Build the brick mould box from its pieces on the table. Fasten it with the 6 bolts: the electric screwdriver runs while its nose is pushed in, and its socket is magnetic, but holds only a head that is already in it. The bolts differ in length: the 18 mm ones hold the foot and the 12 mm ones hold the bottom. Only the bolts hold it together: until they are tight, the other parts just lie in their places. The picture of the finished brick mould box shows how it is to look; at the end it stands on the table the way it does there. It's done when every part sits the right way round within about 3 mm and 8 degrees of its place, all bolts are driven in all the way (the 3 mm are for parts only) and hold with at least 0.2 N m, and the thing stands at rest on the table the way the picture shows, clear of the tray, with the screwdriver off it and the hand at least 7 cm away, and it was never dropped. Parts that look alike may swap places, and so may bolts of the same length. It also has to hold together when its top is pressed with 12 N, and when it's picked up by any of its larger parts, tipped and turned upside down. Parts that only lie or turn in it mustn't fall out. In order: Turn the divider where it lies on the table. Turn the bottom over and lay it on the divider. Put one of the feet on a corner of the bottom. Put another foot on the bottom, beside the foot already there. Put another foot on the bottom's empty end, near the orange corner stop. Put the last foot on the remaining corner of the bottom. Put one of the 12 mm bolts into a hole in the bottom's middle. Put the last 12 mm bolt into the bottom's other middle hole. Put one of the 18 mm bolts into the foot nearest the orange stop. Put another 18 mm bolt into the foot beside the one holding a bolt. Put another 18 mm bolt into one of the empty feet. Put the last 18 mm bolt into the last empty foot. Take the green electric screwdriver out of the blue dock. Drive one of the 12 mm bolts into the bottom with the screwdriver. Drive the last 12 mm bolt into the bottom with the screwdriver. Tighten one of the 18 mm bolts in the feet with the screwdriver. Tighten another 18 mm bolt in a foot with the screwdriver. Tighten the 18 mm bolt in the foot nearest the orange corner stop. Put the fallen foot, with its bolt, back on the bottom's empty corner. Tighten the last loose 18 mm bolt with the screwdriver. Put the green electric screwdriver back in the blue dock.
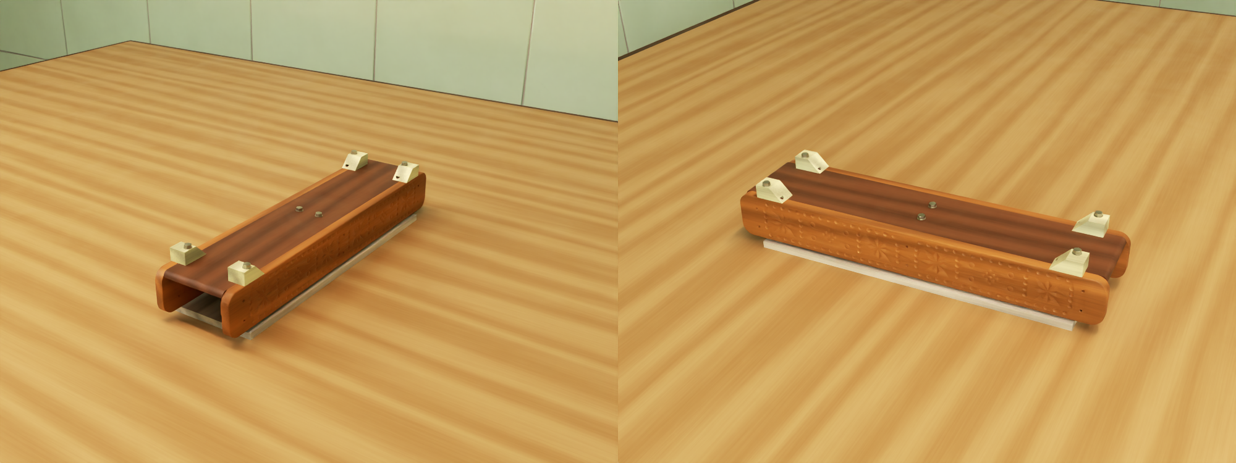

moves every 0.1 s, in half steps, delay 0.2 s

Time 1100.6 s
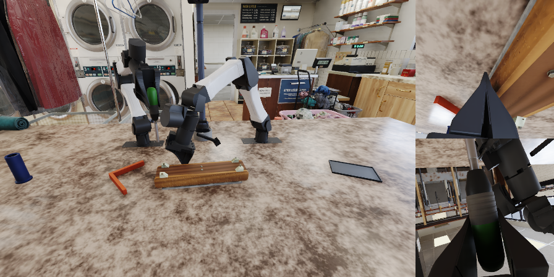C524 R456536405549544425583501556033 L479591396461592496523506403000

L509506455493484495500
L512506462495488497500
L512504469495490497500
L507496476491494499500
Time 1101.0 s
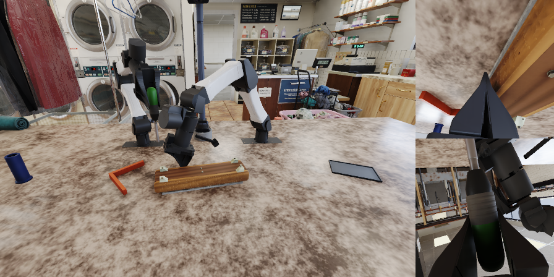C524 R456536405549544425583501556033 L479591392461592493531505405000

L503488482490496500500
L501486491
L503484500491496499500
L504484501
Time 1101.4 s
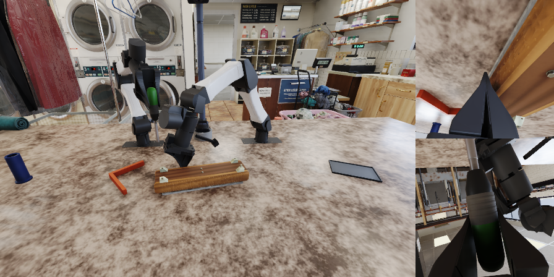C524 R456536405549544425583501556033 L479590392461592492531505405000

L502484497494498501500
hold
hold
L497484498
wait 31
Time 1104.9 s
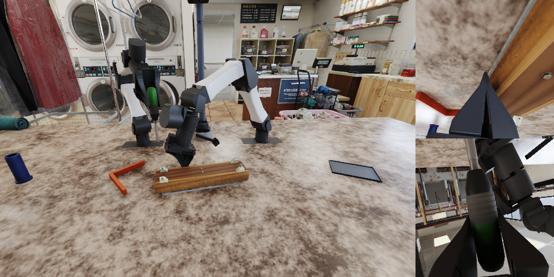C524 R456536405549544425583501556033 L479590393462592491532503405000

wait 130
L494478501
L494468505
L494454505
R507456490 L496442502
R515450486483496496500 L506440487487508505500
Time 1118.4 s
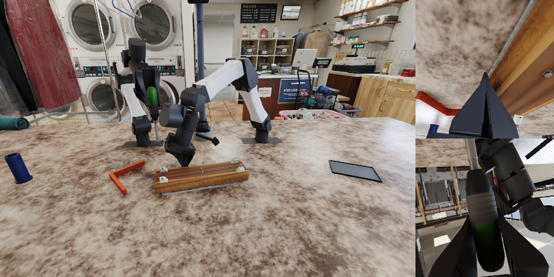C524 R456535405549544425583501556033 L479589393463592491532503405000

R525440481483492503500 L524446473475518507500
R545424473480484511500 L538452463458532507500
R563410466476480513500 L555460456447538507500
R579404460475476514500 L567470456442540503500
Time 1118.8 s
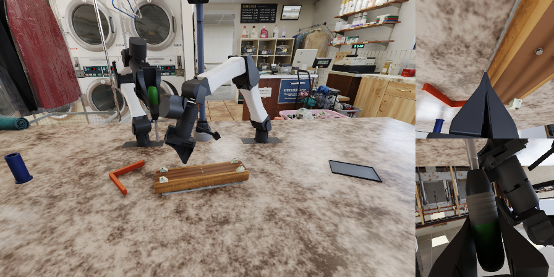C524 R457535405550545426582504557033 L481582391461591487527498404000

R592408459474474516500 L572478463440538499500
R603416457475474514500 L574484474437538495500
R611424456478476511500 L576484485435536491500
R617428458479480505500 L579484492435534489500
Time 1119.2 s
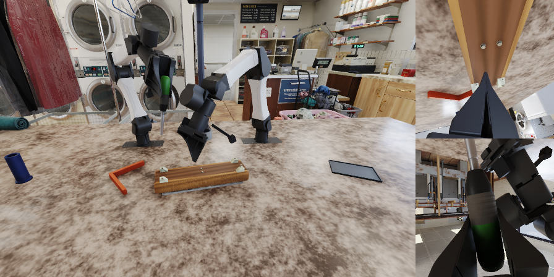C524 R473524399555548432568522570033 L493577383452580465500460408000

R622434461478482500500 L581486496436530487500
R625446468481484496500 L578492503438526484500
R627460472483486493500 L574498510444520483500
R630470478488490486500 L563504515453516484500
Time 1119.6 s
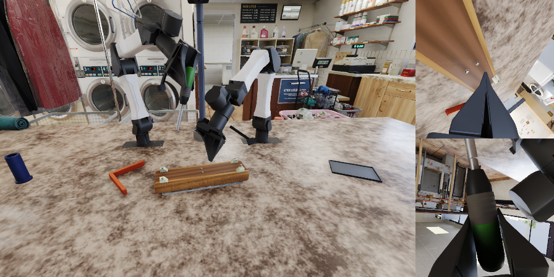C524 R490518394559550436557531576033 L505575382448568448480431430000

R629474483490492483500 L556510514460512487500
R629482483495494479500 L541518511474506489500
R623492478498496474500 L524524507486502492500
R609512476502498472500 L513514502493500495500
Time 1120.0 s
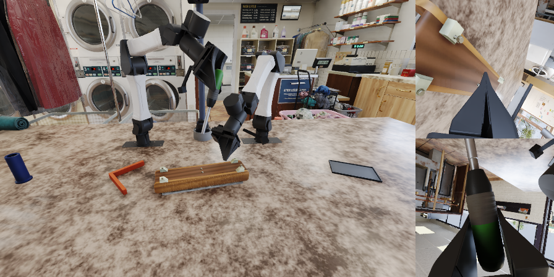C524 R515521391563550441549532581033 L518577385447554434464416460000

R596528474506502470500
R577528471505504472500 L508508499498500496500
R556520468504506473500
R543512474502506477500
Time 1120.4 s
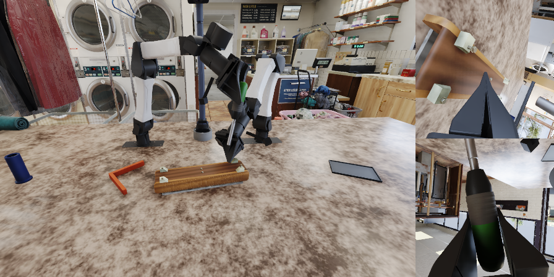C524 R532532388567549445552521583033 L519579386448552433462415463000

R531504473499504477500
R523496477
R519486479494502484500
R513464485493502483500
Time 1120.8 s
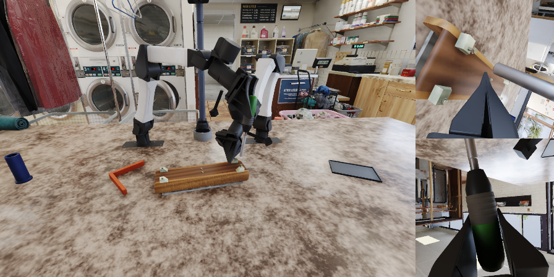C524 R537540385569548446555513582033 L520579386448552433461415464000

R508446489490502479500
R507442490
hold
hold
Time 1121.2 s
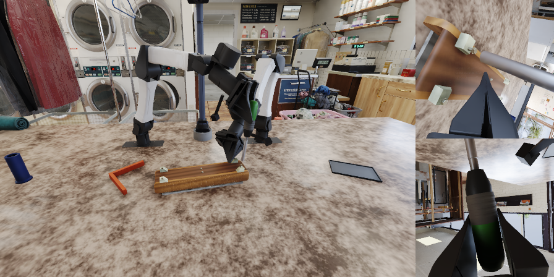C524 R538542384569547445556512582033 L520579386448552433461415464000

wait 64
R509448491490500483500 L502510501500500500500
R510464490492502487500 L498518503502500501500
R509470487494502488500 L497524505
R510472485494502488500 L498526506503500500500
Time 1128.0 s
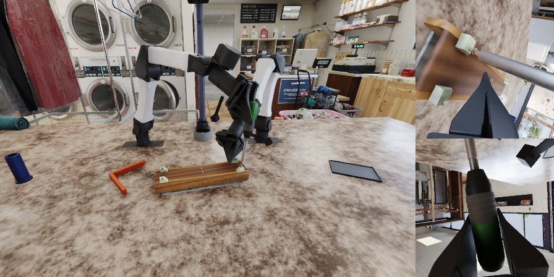C524 R537543384569548446556513582033 L520579386448552433462415464000

R512474486 L502538514508500496500
L511562527517500490500
L520580538526500487500
L533608555538500480500
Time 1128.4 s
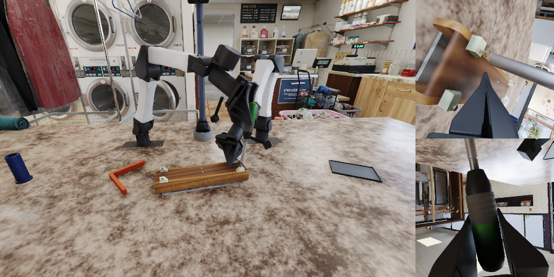C524 R537543384569548445556513582033 L519584387448554434461416462000

L542628569547500474500
L549642580552500471500
L553648585555500467500
hold
hold
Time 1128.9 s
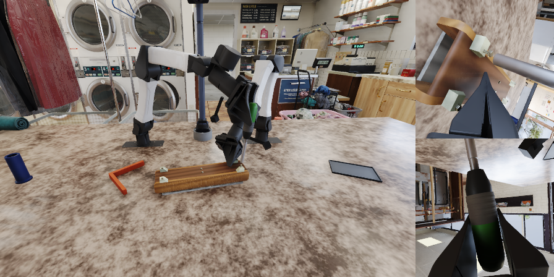C524 R537543384569548445556513582033 L519585387448554434461416462000

hold
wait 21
R515472486
hold
R514470488
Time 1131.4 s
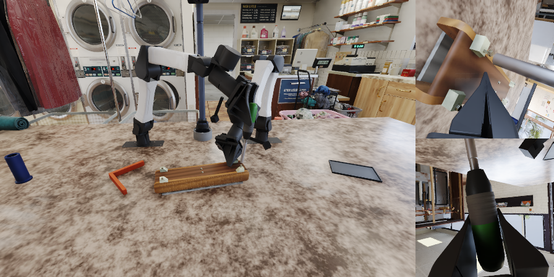C524 R537544384569548446556513582033 L519585387448554433461416462000

hold
hold
hold
hold
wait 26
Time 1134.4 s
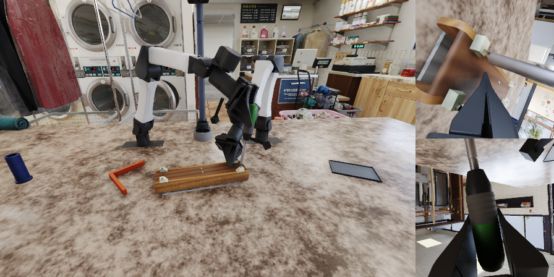C524 R537545384568549446556513582033 L519584387448554433461416463000

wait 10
R514458488
R515452486491502484500
R518444485490502483500
R519438487488500482500
R518436485
R518442485488502482500
R515450489490502483500
R511460488490502486500
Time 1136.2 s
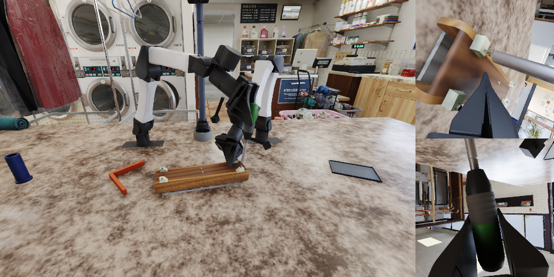C524 R538543384569548445556513582033 L519584387448554433461416463000

R512468489492502487500
R511474488494502488500
R512474489
R512474489492502490500
hold
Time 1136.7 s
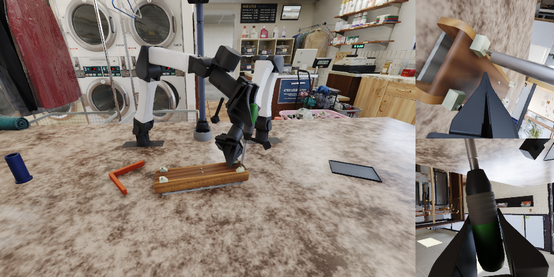C524 R537544384568549446556513582033 L519584387448554433461416463000

R510470485
R512468486
hold
hold
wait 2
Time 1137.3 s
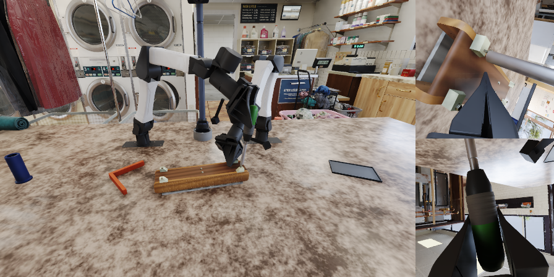C524 R538545384568549446556513582033 L519584387448553433461416463000

hold
hold
hold
hold
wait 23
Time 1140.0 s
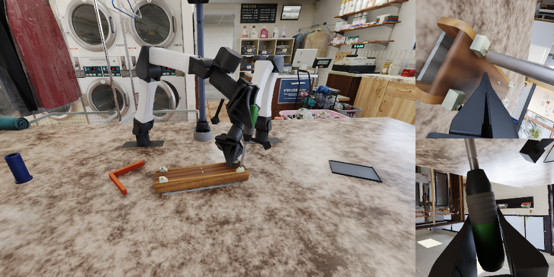C524 R538545384568549446556513582033 L519584387448553433461416463000

hold
hold
hold
hold
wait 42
